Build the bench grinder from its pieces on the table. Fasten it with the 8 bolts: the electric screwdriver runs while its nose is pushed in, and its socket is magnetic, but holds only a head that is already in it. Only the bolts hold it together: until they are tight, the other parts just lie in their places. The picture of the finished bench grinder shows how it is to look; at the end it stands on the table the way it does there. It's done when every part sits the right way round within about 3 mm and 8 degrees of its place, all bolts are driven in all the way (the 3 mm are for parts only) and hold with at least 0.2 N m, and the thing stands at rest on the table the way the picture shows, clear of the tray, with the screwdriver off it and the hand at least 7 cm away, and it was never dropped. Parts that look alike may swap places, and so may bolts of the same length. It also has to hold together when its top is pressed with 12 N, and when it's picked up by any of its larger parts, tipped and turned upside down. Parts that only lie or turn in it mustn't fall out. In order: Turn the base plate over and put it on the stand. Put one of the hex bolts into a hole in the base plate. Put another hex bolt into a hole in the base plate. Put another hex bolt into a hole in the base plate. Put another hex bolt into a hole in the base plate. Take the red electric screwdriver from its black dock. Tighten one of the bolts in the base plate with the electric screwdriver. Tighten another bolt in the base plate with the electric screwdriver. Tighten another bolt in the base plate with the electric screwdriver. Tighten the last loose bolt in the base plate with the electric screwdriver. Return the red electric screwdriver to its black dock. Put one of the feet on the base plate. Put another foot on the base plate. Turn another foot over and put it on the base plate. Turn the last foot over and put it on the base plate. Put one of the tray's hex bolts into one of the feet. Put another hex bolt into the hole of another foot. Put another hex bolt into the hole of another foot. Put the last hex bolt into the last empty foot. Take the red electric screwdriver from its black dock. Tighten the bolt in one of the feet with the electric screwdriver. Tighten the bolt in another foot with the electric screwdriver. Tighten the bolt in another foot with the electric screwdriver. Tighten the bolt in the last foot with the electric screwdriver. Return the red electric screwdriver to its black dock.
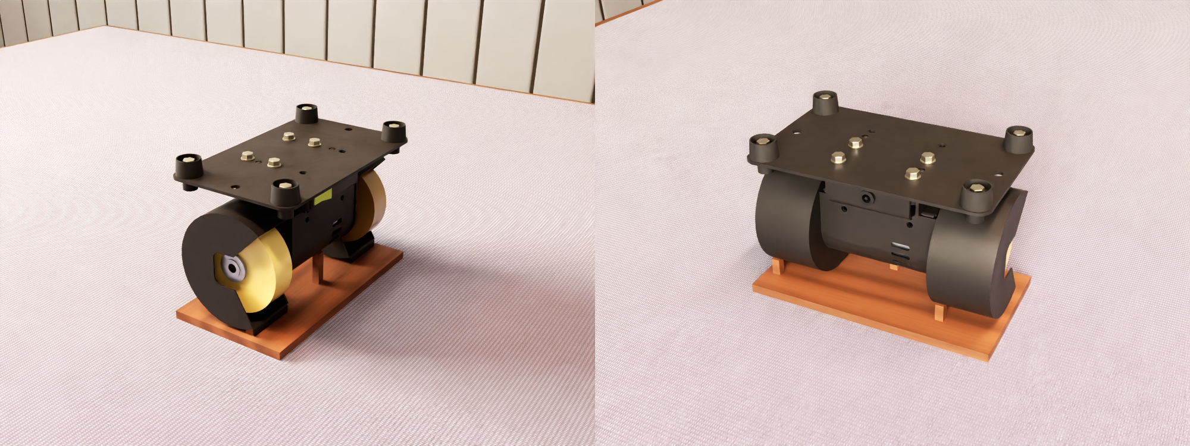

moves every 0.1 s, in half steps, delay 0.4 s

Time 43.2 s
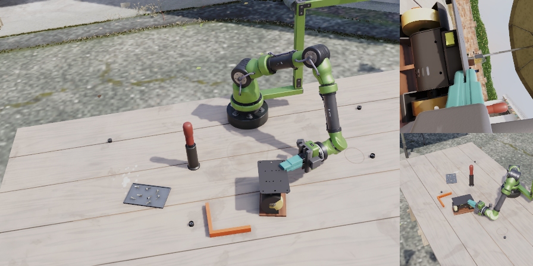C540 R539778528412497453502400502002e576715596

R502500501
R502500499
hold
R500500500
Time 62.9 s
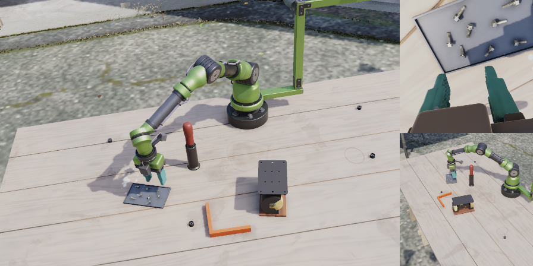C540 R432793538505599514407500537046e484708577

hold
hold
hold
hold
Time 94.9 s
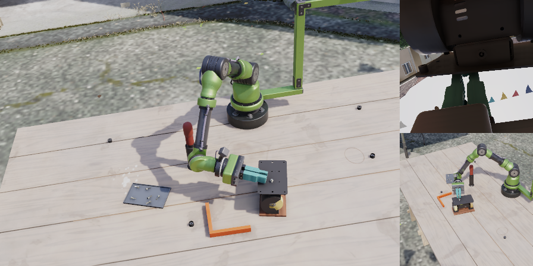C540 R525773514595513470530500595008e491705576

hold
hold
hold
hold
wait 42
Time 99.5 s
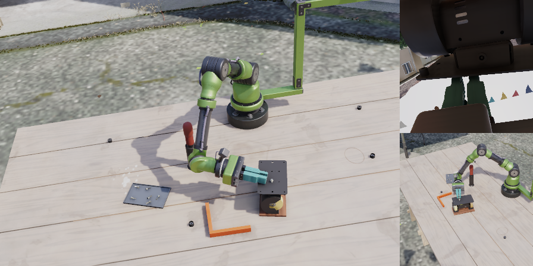C540 R525774514595513470530500595008e491705575

hold
R500500500500500500515
R500500500500500500508
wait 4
R500496500
R500486500
R498470501
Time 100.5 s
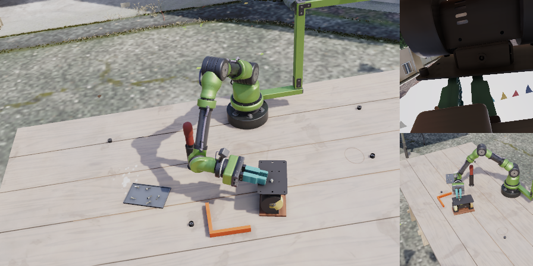C540 R525774514595513470530500595016e491705575

R493448502499498504500
R480446504495498511500
R458476506488496526500
R434508511482490538500
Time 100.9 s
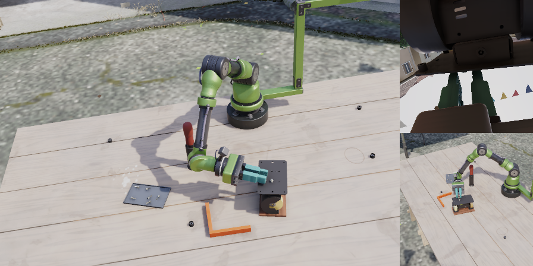C540 R525773514595513470530500595016e491705576

R414526515477486547500
R405534517476482551530
R403532516477478554500
R401528516478476552500
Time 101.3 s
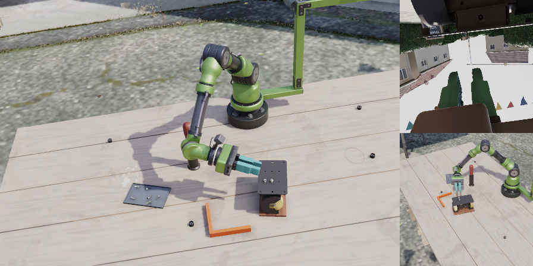C540 R519765516593525472526510596016e493698581

R399530515480474550500
R401532516482470551500
R399532515484466552500
R397530516487464550500
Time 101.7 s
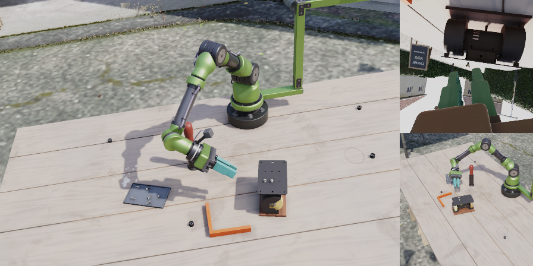C540 R498771520581555478504533594016e490696584

R396528518491464550500e497512491
R394528518494462548500
R395528516496460547500
R397528516499458544500
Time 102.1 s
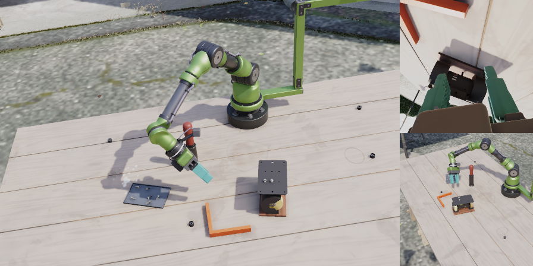C540 R475778524558580486467539586046e487697585

R399530517504458543500
R409536516505464539500
R434544511504472528500
R460548507503482518500
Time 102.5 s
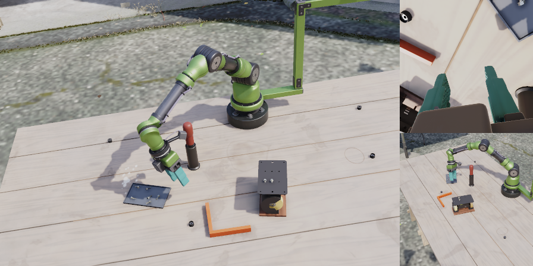C540 R452784528529596496432524569046e486700583

R484542505
R498530501
hold
hold
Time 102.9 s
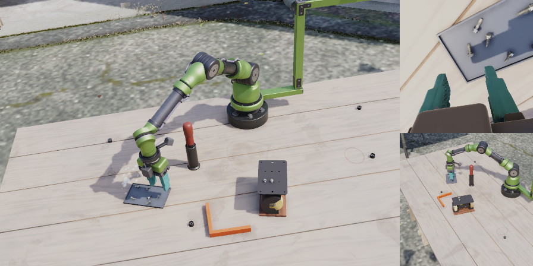C540 R434793531504600504413502550046e483705580

R500500500
hold
hold
hold
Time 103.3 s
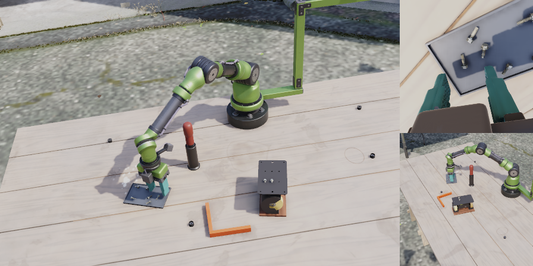C540 R433798532503600504413500549046e482708578

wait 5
R502500501502500501472
R502504501
R502508501
R500510500
R500508500
R500504500
R502504501
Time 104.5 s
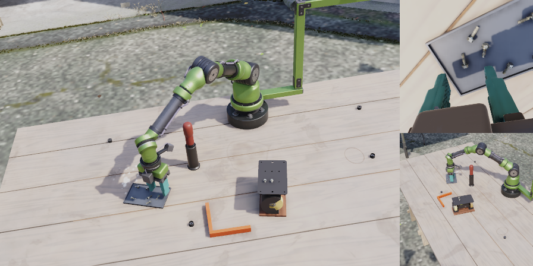C540 R433798532502600505413500549039e483708578

R502506501
R500508500
R500510500
R500510500
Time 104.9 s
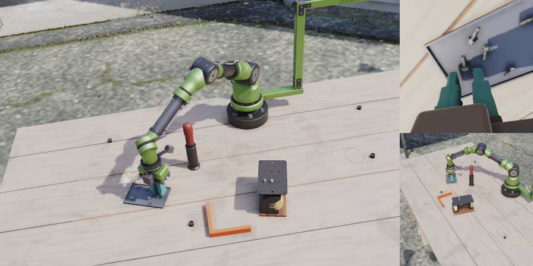C540 R433800532502600505413500549018e482708578

R500508500
R500504500
R500502500
R501502498500500500482
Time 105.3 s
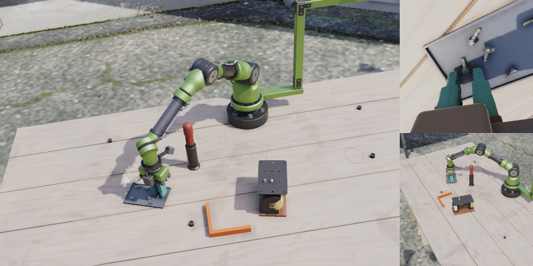C540 R434801532502600505413500549018e482709578

hold
hold
hold
hold
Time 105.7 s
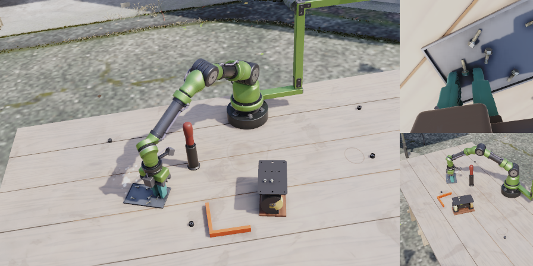C540 R434803532502600505413500549018e482710577

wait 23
R500498500
R499486502
R502468501
R517450499500506494500
R536440498500512487500
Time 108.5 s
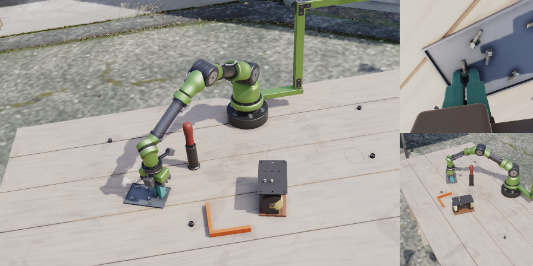C540 R434803532502600505413500549008e482710577

R563448498499520475500
R587464497500530465500
R597474496504534459500
R605476492505536457500
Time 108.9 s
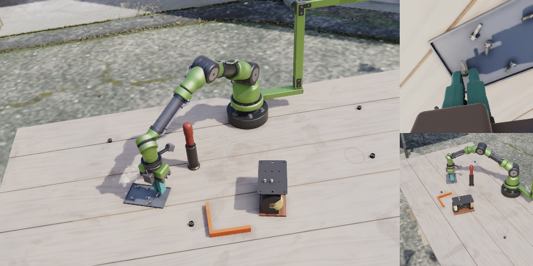C540 R435796532504600504414501550008e483707579

R607474493507536456500
R608474495512534455500
R609472494514532454500
R609470492517530453500
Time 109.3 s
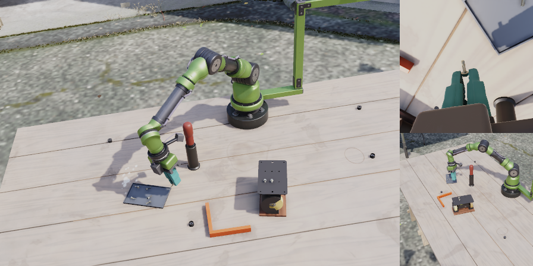C540 R452787531528596501428520566008e486701582

R607468493518528453500
R606468497520526454500
R607468497522524455500
R606470497522522455500
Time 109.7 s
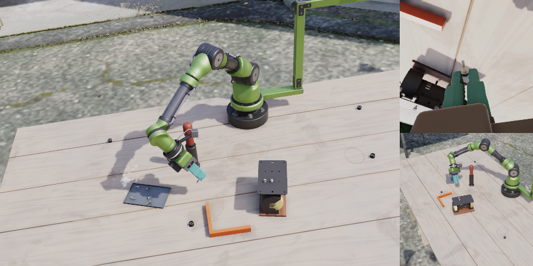C540 R476781529557582496457534584008e488698584

R603468498525520453500
R599468499527518454500
R592470499526514456500
R584476499526510458500
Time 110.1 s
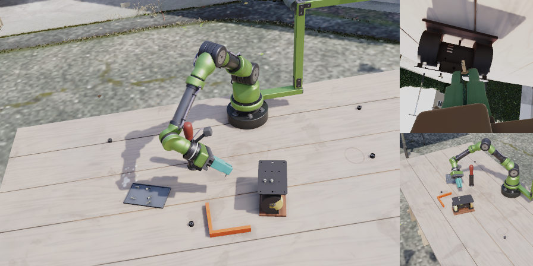C540 R500774527581558493487530595008e490697584

R563494498518506468500
R542514498512504481500
R521522498
R504522499501500498500e505516485
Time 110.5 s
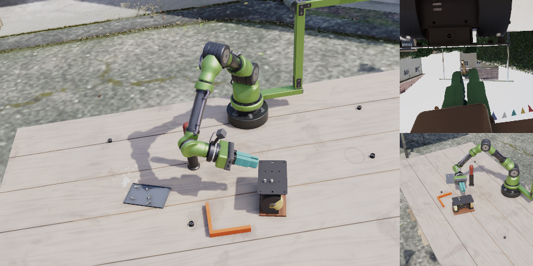C540 R522767527595528489508512599008e493697582

R498512499
R500504500500500500500
hold
hold
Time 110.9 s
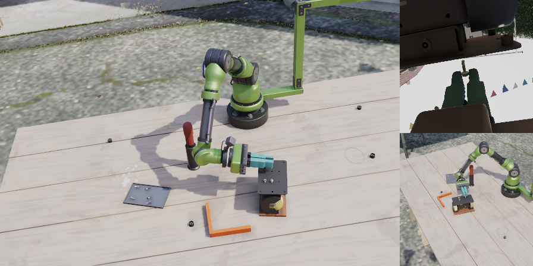C540 R532769526598513488513500599008e494700578

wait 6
R500502500
R501504498
R502506499
R502506499
R500506500
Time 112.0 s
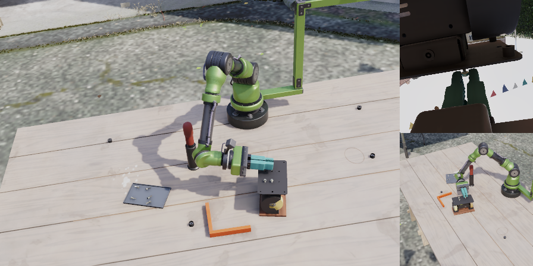C540 R532770526598513488513500599008e495702577

R498506499
R500506500
R500500500
hold
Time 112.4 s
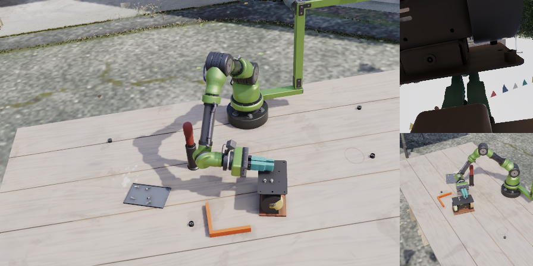C540 R532771526598513488512500599008e495702576

hold
hold
hold
hold
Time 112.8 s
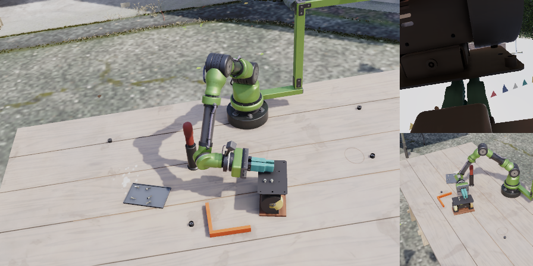C540 R532772526598513488512500599008e495703576

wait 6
R500502500
hold
R500502500
R499502502
hold
R498502501
hold
